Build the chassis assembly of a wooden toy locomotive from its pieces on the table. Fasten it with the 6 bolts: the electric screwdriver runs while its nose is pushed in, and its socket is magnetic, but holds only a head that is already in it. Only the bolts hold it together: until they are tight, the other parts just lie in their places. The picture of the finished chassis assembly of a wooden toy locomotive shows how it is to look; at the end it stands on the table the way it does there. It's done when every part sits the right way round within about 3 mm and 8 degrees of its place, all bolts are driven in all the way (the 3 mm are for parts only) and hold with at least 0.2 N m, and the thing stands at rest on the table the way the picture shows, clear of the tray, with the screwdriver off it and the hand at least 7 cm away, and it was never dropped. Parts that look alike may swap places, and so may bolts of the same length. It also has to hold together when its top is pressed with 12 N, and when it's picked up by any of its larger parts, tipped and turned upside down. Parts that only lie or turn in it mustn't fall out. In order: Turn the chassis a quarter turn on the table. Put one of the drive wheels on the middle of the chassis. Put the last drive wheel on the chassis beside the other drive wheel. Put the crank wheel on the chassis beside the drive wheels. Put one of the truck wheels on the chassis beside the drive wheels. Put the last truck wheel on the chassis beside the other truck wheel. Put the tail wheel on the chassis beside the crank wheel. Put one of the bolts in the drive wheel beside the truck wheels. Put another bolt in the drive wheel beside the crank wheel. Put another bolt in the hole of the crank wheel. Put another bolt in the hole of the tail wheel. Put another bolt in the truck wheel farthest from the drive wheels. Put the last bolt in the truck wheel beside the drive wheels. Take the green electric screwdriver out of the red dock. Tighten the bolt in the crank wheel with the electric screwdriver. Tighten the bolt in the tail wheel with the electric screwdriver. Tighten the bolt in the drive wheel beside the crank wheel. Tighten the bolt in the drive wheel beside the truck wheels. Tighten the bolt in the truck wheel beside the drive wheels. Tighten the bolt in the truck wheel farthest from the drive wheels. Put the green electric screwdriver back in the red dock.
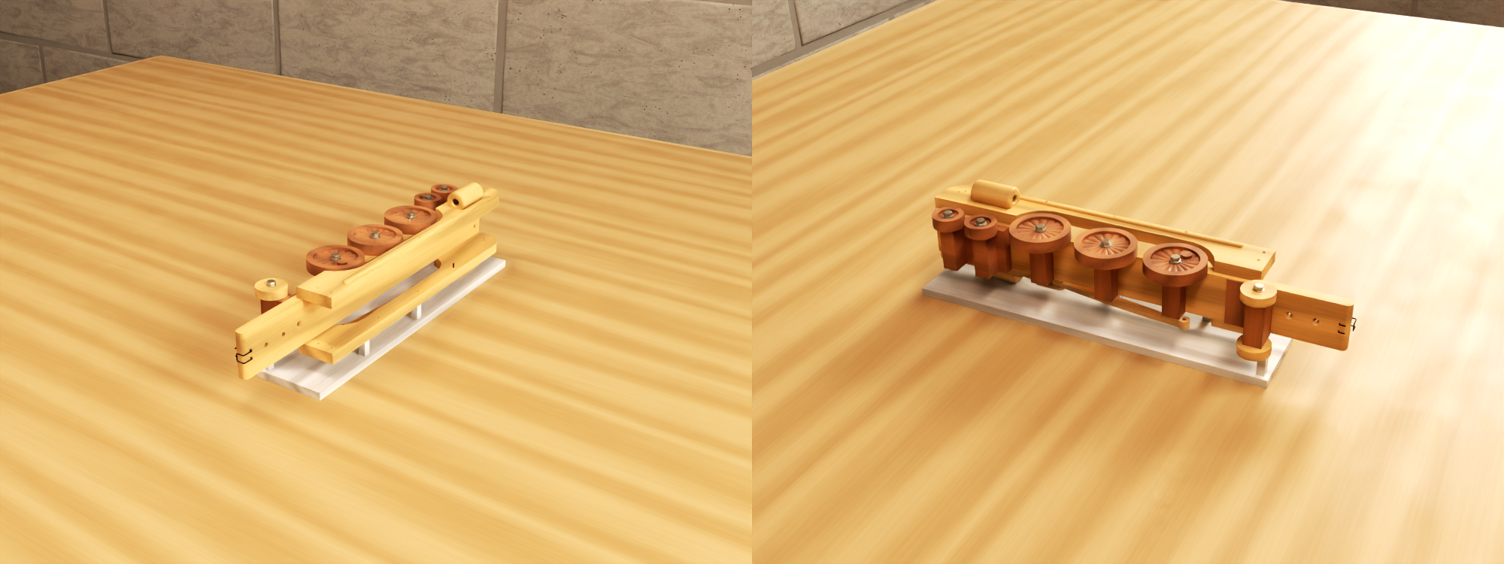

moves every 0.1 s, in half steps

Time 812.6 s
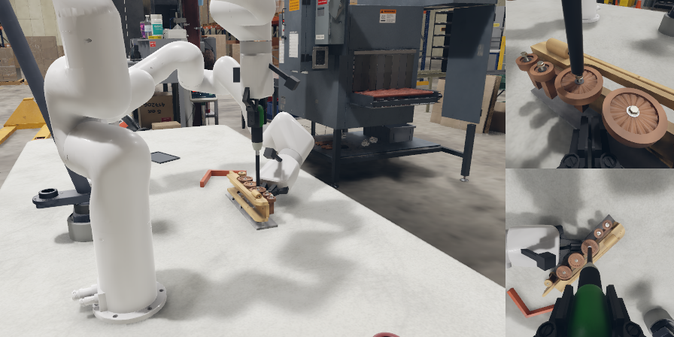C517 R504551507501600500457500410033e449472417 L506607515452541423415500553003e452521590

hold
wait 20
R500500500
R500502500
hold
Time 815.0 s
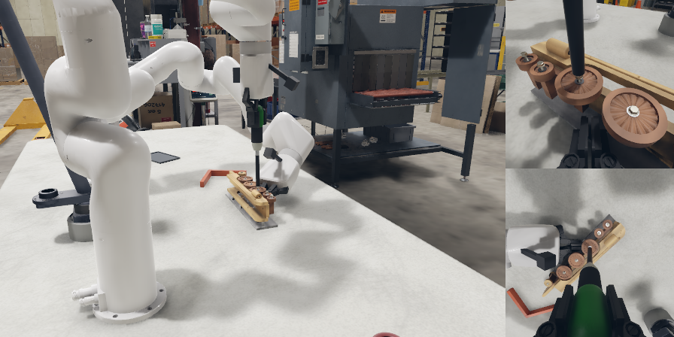C517 R504551507501600500457500410033e449472417 L506607515452541423415500553003e452521590

R500502500
hold
R500502500
hold
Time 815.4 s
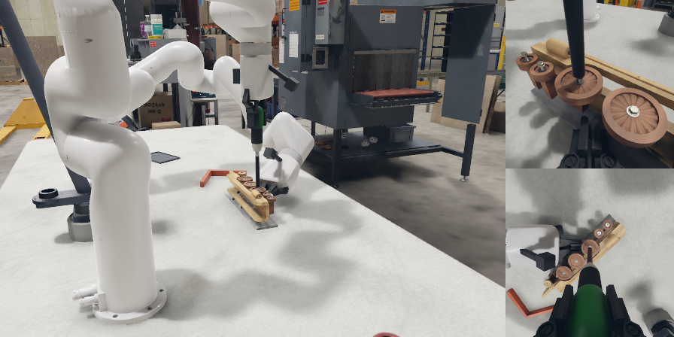C517 R504551507501600500457500410033e450472417 L506607515452541423415500553003e452521590

R500502500
hold
hold
R500500500
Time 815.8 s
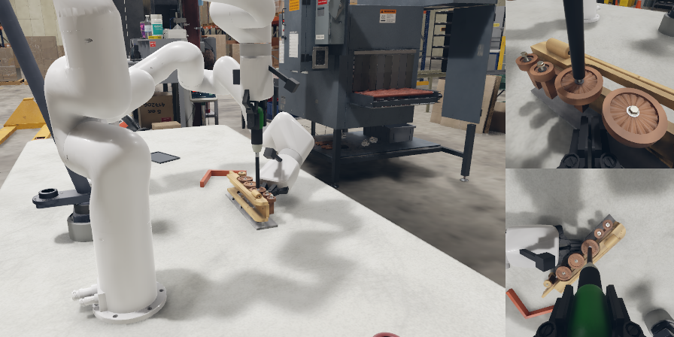C517 R504552507501600500457500410033e450472417 L506607515452541423415500553003e452521590

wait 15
R500502500
R500506500
R500510500
R500510500
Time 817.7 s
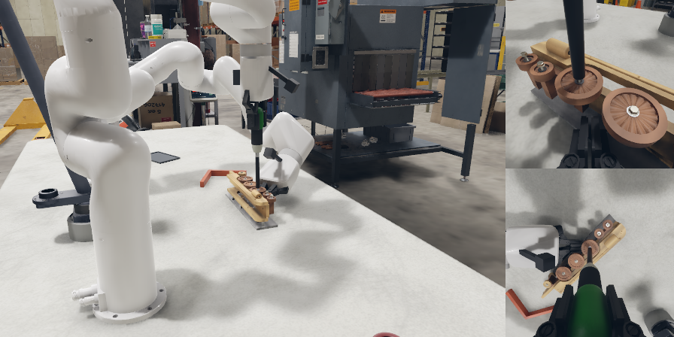C517 R504552507501600500457500410033e450472417 L506607515452541423415500553003e452521590

R500510500
R500510500
R498512499
hold
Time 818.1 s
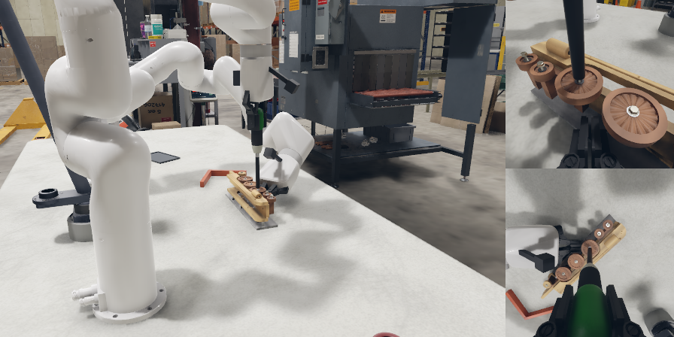C517 R504553507501600500457500410033e450472417 L506607515452541423415500553003e452521590

R498512499499500502500
hold
hold
hold
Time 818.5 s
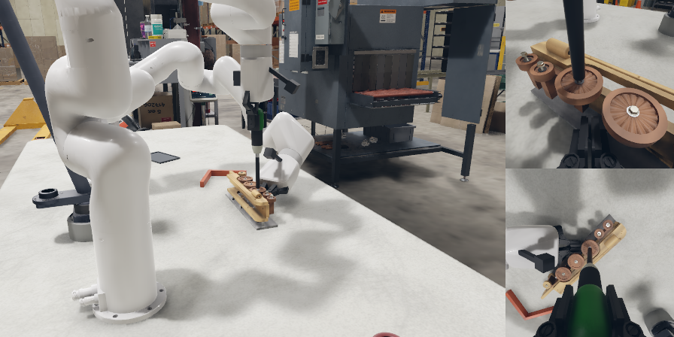C517 R504553508501600499457500410033e450472417 L506607515452541423415500553003e452521590

R500512497
hold
R498514496
hold
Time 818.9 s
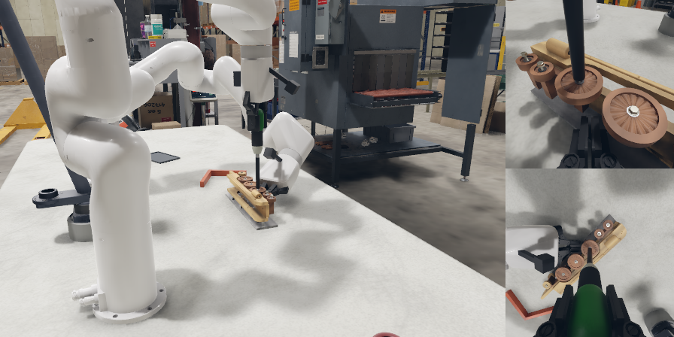C517 R504553508500600499457500410033e450472417 L506607515452541423415500553003e452521590

R497512498497500500500
R498512499
hold
R500514497
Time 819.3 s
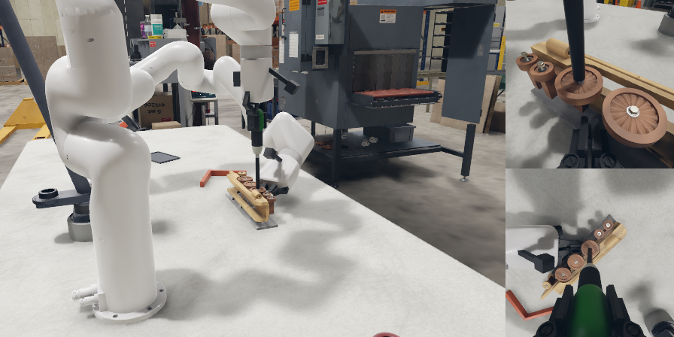C517 R504553508501600499457499410033e450472418 L506607515452541423415500553003e452521590

R498514496
hold
R498514496
hold
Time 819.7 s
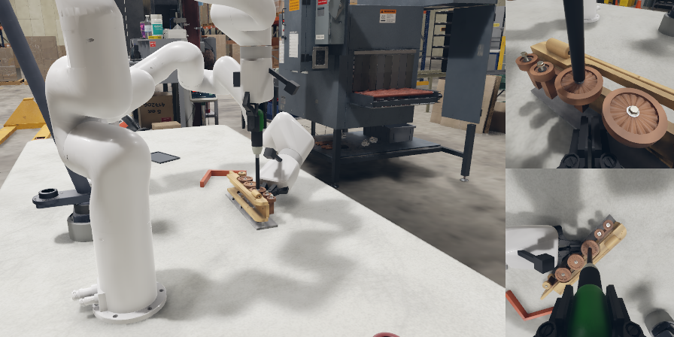C517 R504553508501600499457499410033e450472418 L506607515452541423415500553003e452521590

hold
hold
R498514496
hold
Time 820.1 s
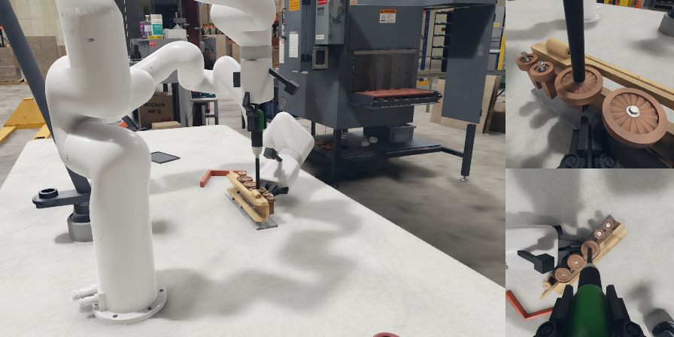C517 R504553508501600499457499410033e450472418 L506607515452541423415500553003e452521590

hold
R498514496
hold
hold
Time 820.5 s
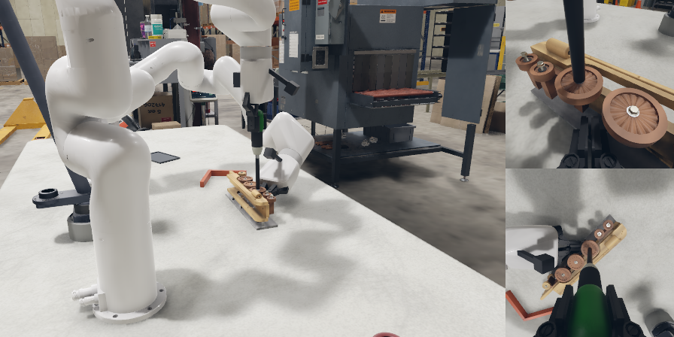C517 R504554508501600499457499410033e450472418 L506607515452541423415500553003e452521590

hold
R500514497
hold
R498514496
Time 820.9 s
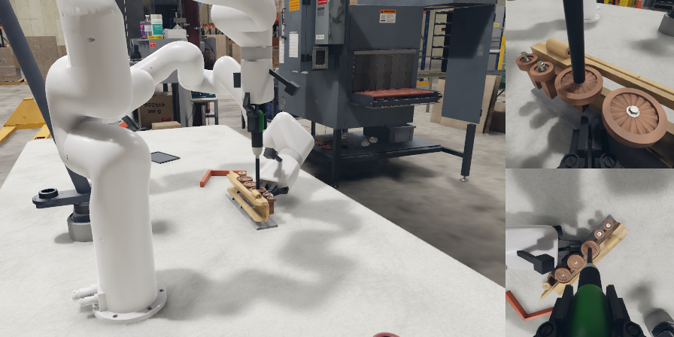C517 R504554508500600499457499410033e451472418 L506607515452541423415500553003e452521590

R498514496
hold
hold
R498514496
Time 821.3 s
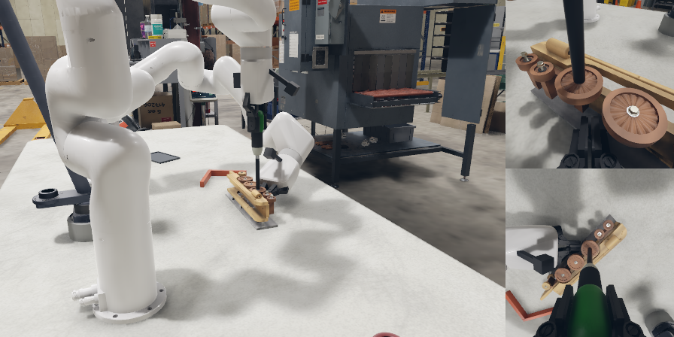C517 R504554508500600499457499410033e450472418 L506607515452541423415500553003e452521590

hold
R498516496
hold
R498514496
